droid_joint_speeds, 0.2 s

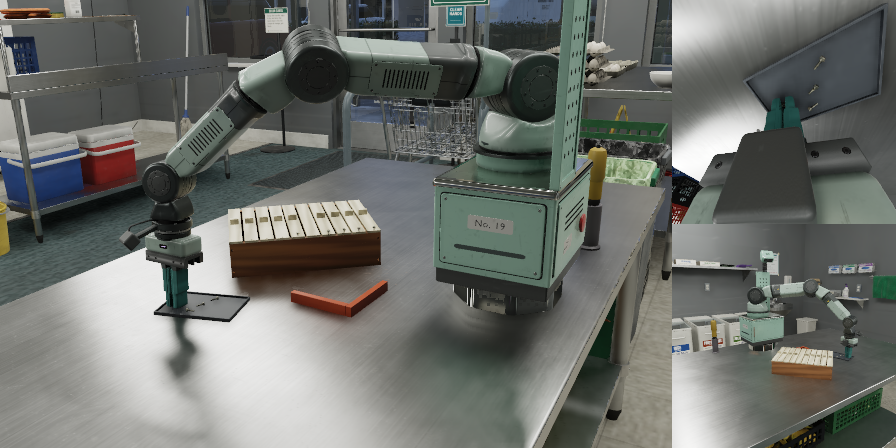R joints -45 77 -21 60 33 47 106, 506 344 16, 0 7 -100, -100 -2 0, 6. Camera -332 1118 513, 51 -80 -31, -85 -53 -3

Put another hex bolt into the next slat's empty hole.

[0.00, 0.00, 0.00, 0.00, -0.01, 0.00, -0.02, 1.00]
